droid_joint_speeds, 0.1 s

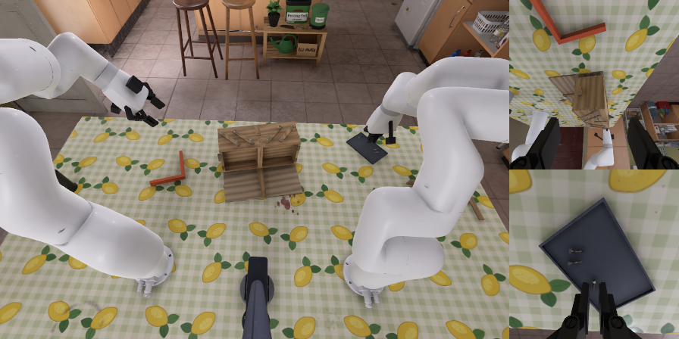R joints -1 27 -14 111 10 43 156, 585 -462 57, 0 0 -100, -6 100 0, 11. L joints 21 -4 -40 120 31 78 61, 479 353 256, 0 -57 -82, 100 0 0, 75. Camera -89 3 796, 55 2 -83, 4 -100 0

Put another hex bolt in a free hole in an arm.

[-0.02, 0.08, 0.01, 0.04, 0.04, -0.12, -0.04, 0.88, 0.00, 0.00, 0.00, 0.00, 0.00, 0.00, 0.00, 0.16]
